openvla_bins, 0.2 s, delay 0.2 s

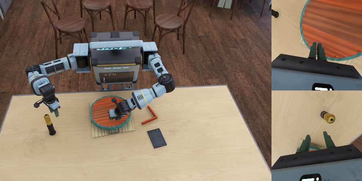R -524 144 1588, -3 69 72, -77 -48 43, 44. L -172 194 1718, -49 44 76, 83 -3 55, 6. Base. Camera 1495, 3 -70 -71

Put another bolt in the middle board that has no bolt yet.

128 128 128 128 128 128 103 108 127 130 146 124 106 0 128 128 128
